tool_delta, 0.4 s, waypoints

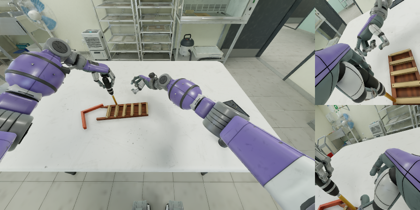R -153 402 468, -85 49 -21, -24 0 97, 29, tips 16 17 107, 16 77 108, 6 43 74, -10 41 66. L -262 358 441, 4 100 2, -87 4 -48, 22, tips 15 -25 124, 24 -62 125, 6 -61 126, -10 -43 56. Base. Head 0 50. Camera 1308, 0 77 64, 100 0 0

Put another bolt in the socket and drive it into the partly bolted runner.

R500500500500500500499t500501500m500500500r500500500 L500500504500500500485t502478493i498508498m499512494r500500500
